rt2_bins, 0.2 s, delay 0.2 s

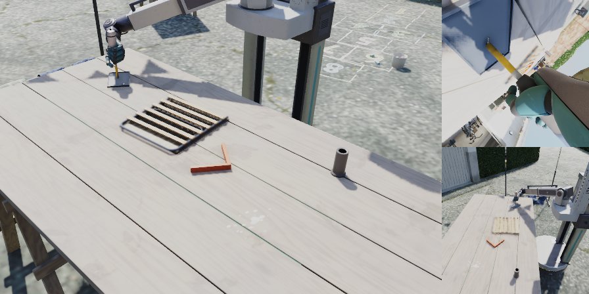R 632 -340 106, 94 30 -13, -33 89 -31, 0, tips 36 66 101, 19 31 74, 5 29 74, -8 26 69, -20 27 70. Base. Camera 1573 1208 853, -61 -56 -56, -68 73 1

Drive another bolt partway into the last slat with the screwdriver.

0 128 128 128 128 128 129 255 128 128 128 128 128 128 128 128 128 128 128 128 127 129 126 128 128 128
